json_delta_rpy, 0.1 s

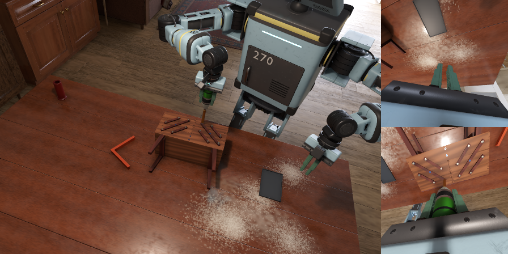R 392 -130 296, -1 -1 -100, 35 -94 1, 37. L 407 328 252, 34 -5 -94, 17 98 1, 12. Base. Camera 1142 270 1019, -59 -36 -73, -60 79 9

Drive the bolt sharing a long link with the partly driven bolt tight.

{"right": {"position": {"x": 1.7, "y": 4.7, "z": 2.9}, "grip": 0.00}}
